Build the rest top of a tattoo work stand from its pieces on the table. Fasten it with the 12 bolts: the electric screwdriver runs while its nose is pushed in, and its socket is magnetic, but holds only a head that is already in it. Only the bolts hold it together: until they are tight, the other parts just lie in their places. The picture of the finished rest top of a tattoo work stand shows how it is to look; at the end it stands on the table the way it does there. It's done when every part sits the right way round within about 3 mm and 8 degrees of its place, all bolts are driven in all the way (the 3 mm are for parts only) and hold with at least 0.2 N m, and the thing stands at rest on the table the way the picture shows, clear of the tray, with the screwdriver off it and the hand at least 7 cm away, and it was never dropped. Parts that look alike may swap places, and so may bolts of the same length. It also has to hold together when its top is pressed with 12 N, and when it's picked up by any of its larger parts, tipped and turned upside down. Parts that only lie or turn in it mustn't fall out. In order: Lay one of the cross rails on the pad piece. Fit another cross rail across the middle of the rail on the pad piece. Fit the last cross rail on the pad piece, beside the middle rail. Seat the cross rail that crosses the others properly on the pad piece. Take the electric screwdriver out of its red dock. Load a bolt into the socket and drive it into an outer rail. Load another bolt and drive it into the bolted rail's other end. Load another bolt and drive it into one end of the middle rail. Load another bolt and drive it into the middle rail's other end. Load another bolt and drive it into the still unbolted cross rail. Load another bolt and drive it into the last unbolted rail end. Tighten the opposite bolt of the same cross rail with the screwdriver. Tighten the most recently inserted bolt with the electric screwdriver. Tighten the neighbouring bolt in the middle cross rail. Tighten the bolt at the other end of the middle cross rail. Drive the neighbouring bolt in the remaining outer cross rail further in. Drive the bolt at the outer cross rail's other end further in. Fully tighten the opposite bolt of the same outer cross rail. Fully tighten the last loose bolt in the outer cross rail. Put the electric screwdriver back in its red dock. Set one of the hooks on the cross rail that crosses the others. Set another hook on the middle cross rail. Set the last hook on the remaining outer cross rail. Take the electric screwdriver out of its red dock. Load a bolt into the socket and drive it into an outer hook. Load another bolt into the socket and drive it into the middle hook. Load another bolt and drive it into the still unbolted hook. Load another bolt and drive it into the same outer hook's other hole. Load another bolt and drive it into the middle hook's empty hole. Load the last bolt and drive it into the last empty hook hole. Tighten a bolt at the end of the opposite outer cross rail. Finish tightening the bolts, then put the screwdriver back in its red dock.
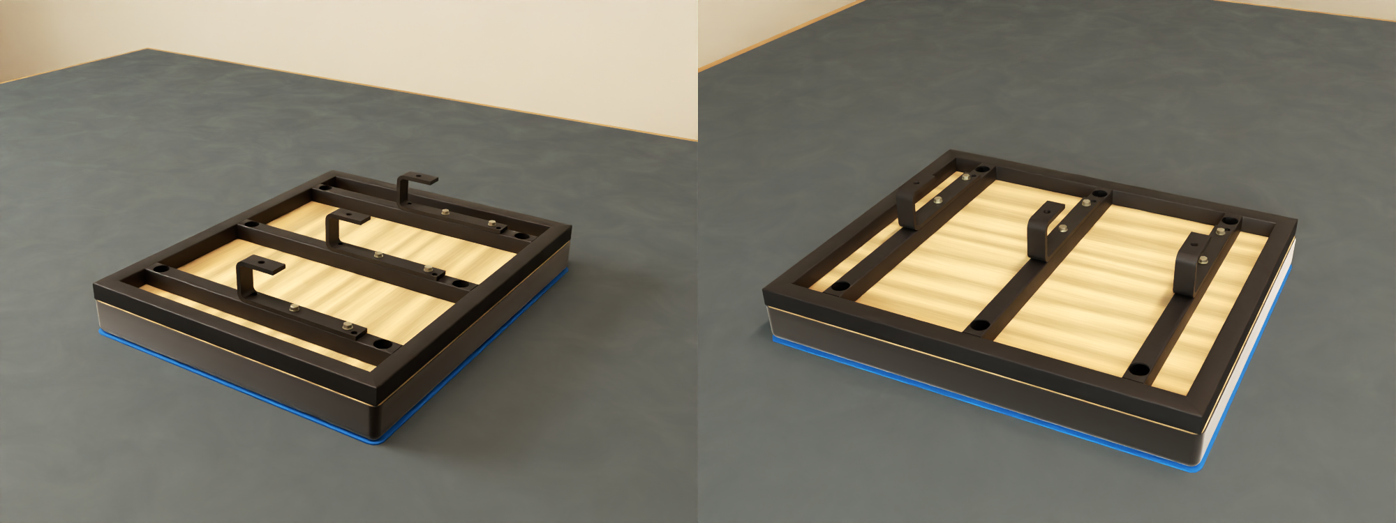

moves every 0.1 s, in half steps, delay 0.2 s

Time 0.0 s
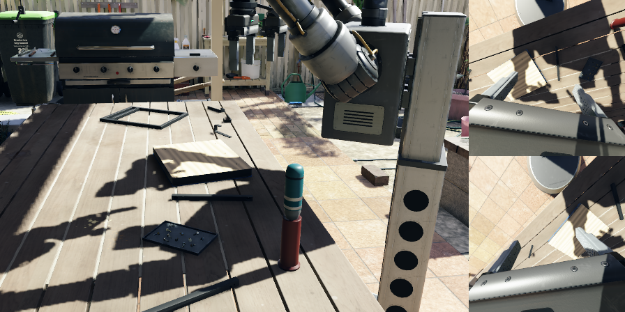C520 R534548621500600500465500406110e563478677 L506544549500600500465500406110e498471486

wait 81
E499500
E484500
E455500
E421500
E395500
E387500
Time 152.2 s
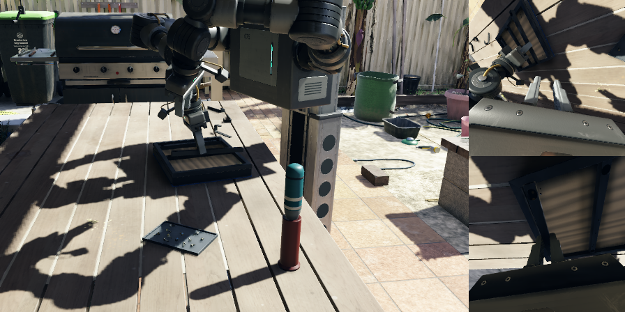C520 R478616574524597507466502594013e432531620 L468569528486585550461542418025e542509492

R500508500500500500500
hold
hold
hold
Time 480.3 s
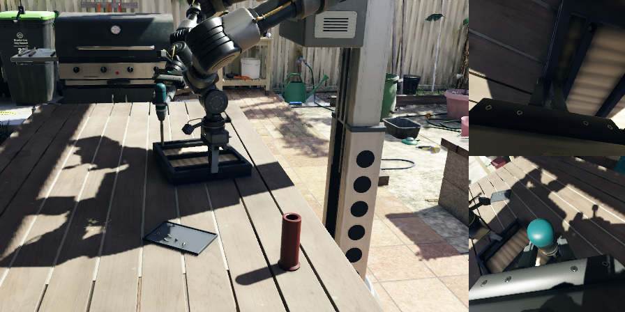C520 R439586616474563427406500533036e467509719 L486626568500600500465500594013e489527514

hold
hold
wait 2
L500498500
L500496500
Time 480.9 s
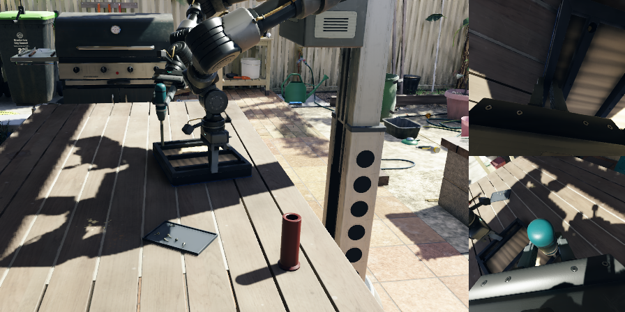C520 R439586616474563427406500533036e467509719 L486626568500600500465500594013e489527514

hold
hold
hold
hold
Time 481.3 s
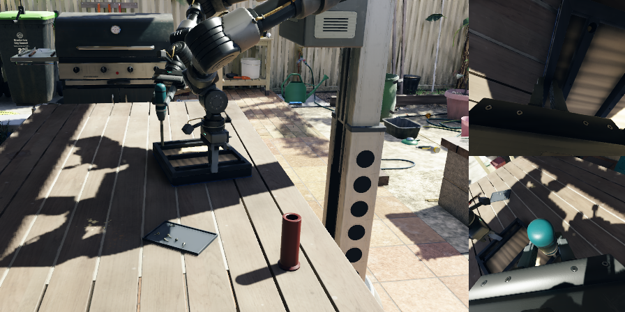C520 R439586615474563427406500533036e467509719 L486626568500600500465500594013e488527514

hold
hold
hold
hold
L500496500
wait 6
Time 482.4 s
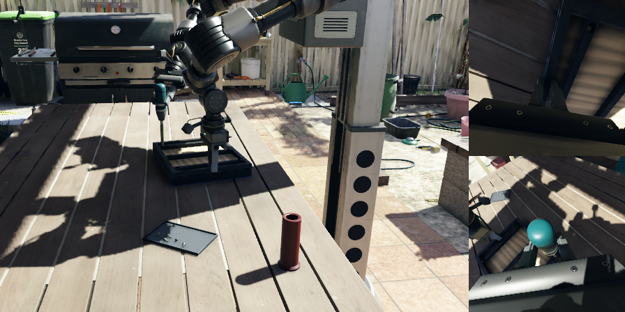C520 R439586616474563427406500533036e467509719 L486625568500600500465500594013e488526514

hold
hold
hold
R500502502
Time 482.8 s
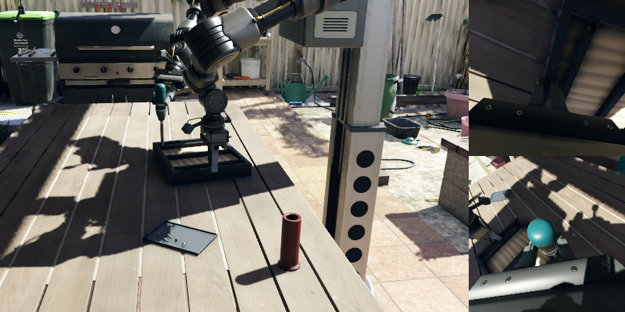C520 R439586616474563427406500533036e467509719 L486625568500600500465500594013e488526514

R500506500
hold
hold
hold
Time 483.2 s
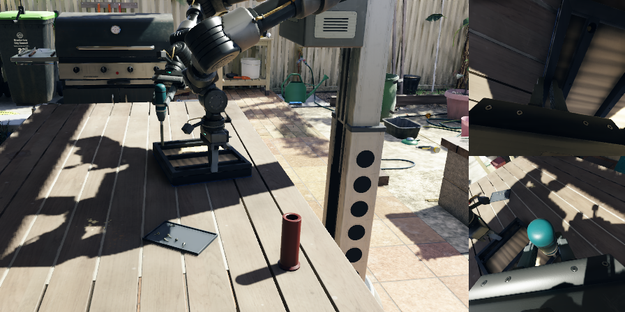C520 R439586616474563427406500533036e468510719 L486625568500600500465500594013e488526514

hold
hold
hold
hold
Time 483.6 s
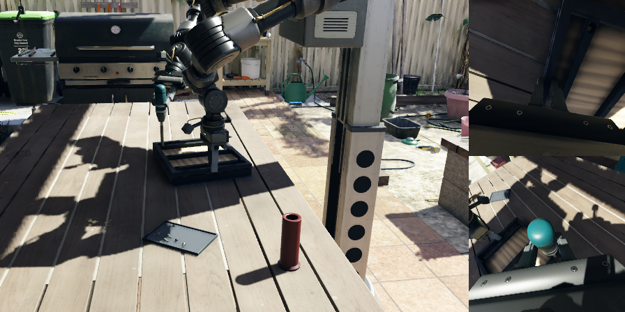C520 R439587615474563427406500533036e468510719 L486625568500600500465500594013e488526514

hold
hold
R502498502
R502494500500492500500
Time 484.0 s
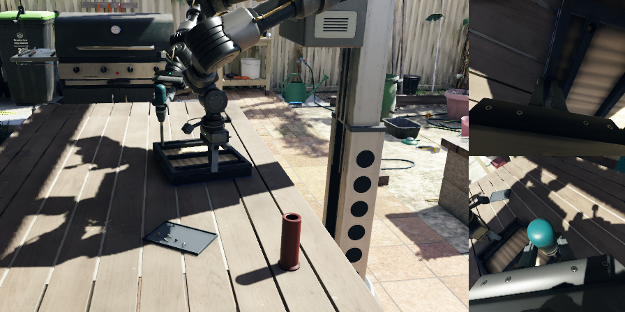C520 R439587615474563427406500533036e468510719 L486625568500600500465500594013e488526514

R502492500500486500500
R502490500
hold
hold
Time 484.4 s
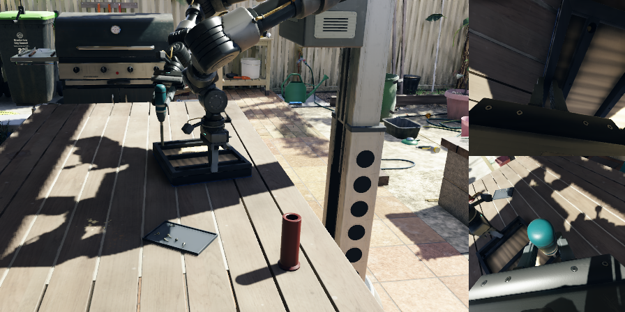C520 R439586615479563425404500527036e467508719 L486625568500600500465500594013e488526514

hold
hold
R500500500
R500512500
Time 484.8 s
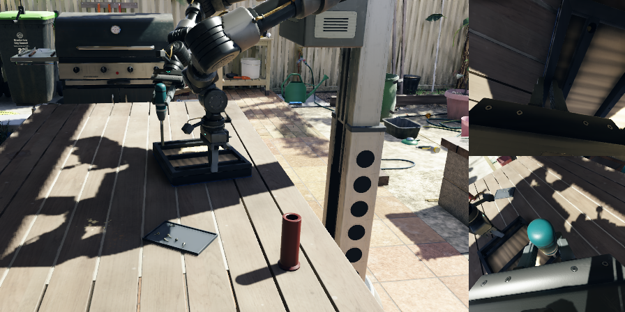C520 R439586615479563426404500527036e467508719 L486625568500600500465500594013e488526514

R502518500
R502506502
R502490502500502500500
R500488502
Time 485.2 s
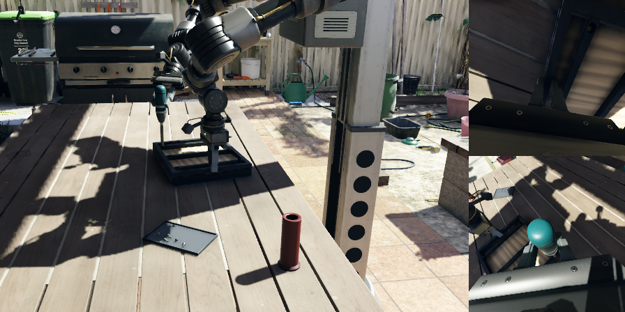C520 R439587615479563425404499527036e467510719 L486625568500600500465500594013e488526514

R500490500500502498500
hold
hold
hold
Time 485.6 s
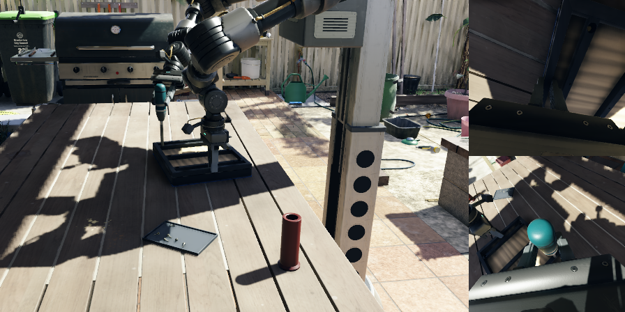C520 R439586615478563426404500528036e467509719 L486625568500600500465500594013e488527514

hold
hold
R502500500
R502510500500502500500
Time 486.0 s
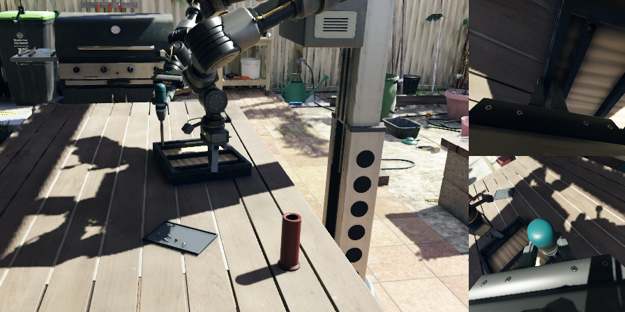C520 R439586615478563426404500528036e467509719 L486625568500600500465500594013e488526514

R500518500
R502506500e498502496
R502488500500502500500
R502488500
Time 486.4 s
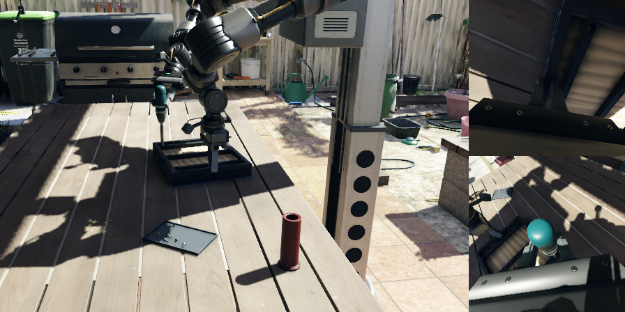C520 R439587615477563426404500529036e467510719 L486625568500600500465500594013e488527514

R500490500
R500492502498502498500
hold
hold
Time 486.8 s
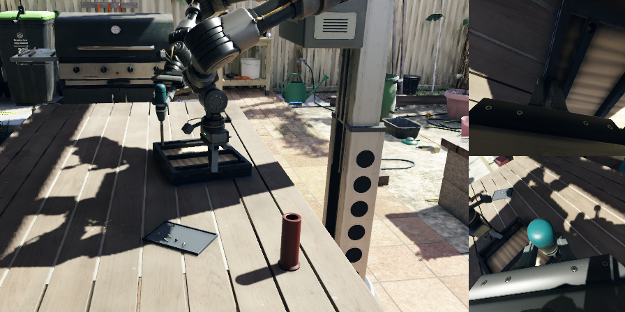C520 R439586615477564426405500530036e467509719 L486625568500600500465500594013e488527514

hold
hold
R502500500
R502512500
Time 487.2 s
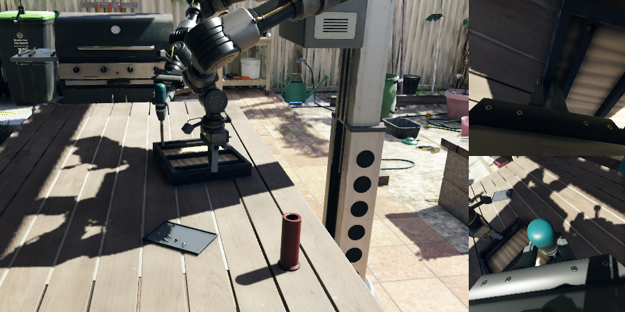C520 R439586615476563426405500531036e467509719 L486625568500600500465500594013e488527514

R502520500
R504506500500502500500
R502488502
R502488502
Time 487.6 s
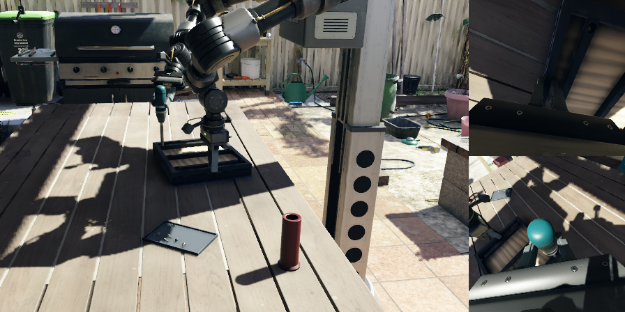C520 R439587615476563426405500531036e467510719 L486625568500600500465500594013e488527514

R500490500500502498500
hold
hold
hold
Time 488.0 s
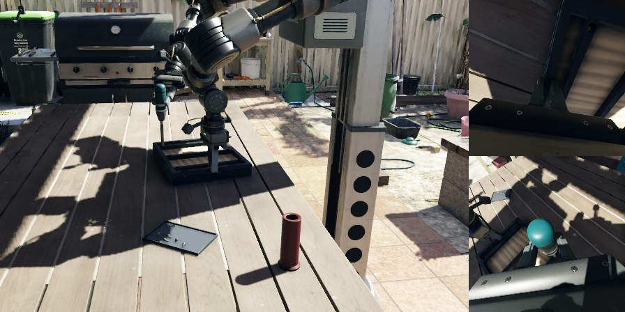C520 R439586615475563427405500532036e467509719 L486625568500600500465500594013e488527514

hold
hold
R502500502
R502512502
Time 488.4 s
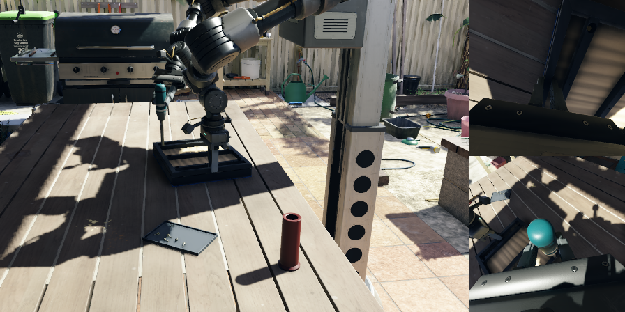C520 R439586615475563427405500532036e467509719 L486625568500600500465500594013e488527514

R500520502498502500500
R500506500
R500488500500502498500
R500488500
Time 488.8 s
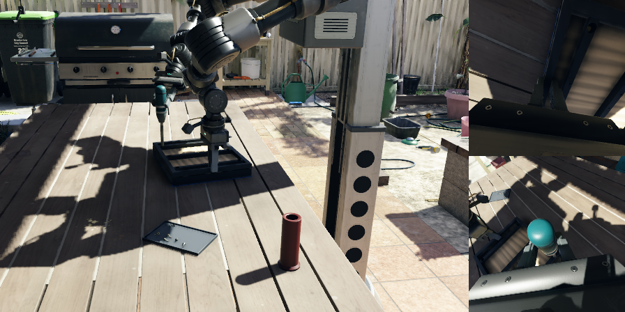C520 R439588616474563427406500533036e468511719 L486625568500600500465500594013e488527514

R500492500500502498500
R502492500500502500500
hold
hold
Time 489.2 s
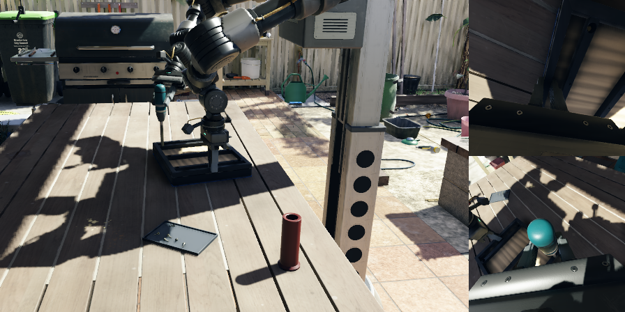C520 R439586615474563427406500534036e468510720 L486625568500600500465500594013e488527514

hold
hold
R502500502
R502512502
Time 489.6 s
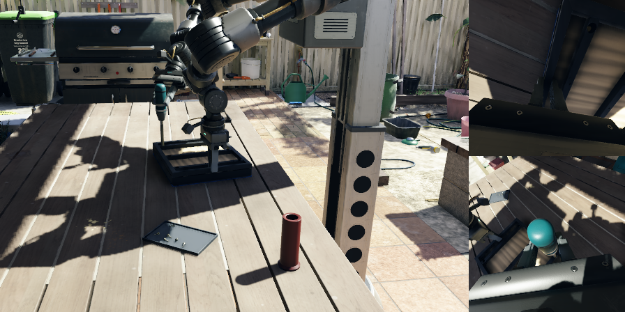C520 R439586615473563427406500535036e468510720 L486625568500600500465500594013e488527514

R500520502
R502506500500502498500e500500494
R502488500
R502488500500502500500
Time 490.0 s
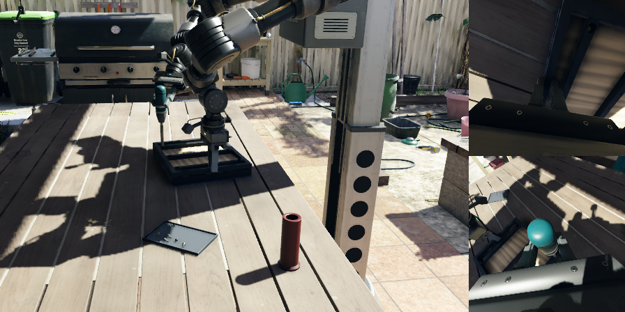C520 R439587616473563427406500535036e468511719 L486625568500600500465500594013e488526514

hold
hold
hold
hold
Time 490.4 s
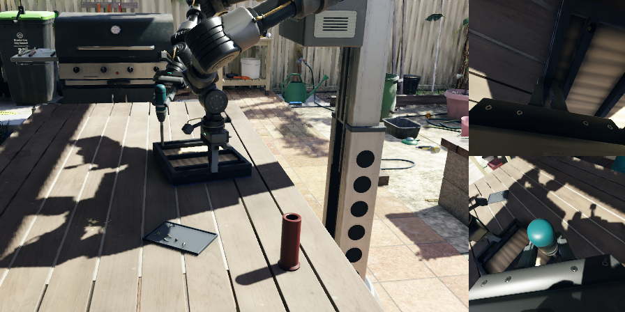C520 R439586615472563428407500536036e468510719 L486625568500600500465500594013e489526514

hold
hold
hold
R502508500500502500500
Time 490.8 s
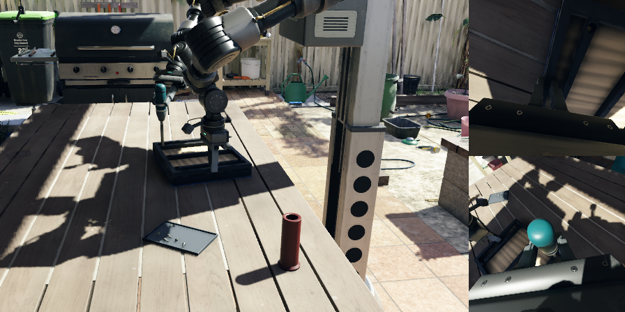C520 R439586616472563428407500536036e468510719 L486625568500600500465500594013e489526514

R502518500
R502510502498502500500
R500490502498502500500
R500486502
